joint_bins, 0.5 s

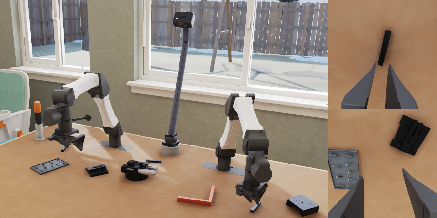R joints 0 26 74 82 88 2, 397 -296 118, -2 3 -100, 4 100 3, 75. L joints -29 29 86 65 90 -41, 363 500 43, 0 -1 -100, 21 98 0, 24. Camera 1555 667 728, -87 -40 -28, -42 91 2

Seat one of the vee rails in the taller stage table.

128 128 128 128 128 128 255 127 130 138 117 128 128 83
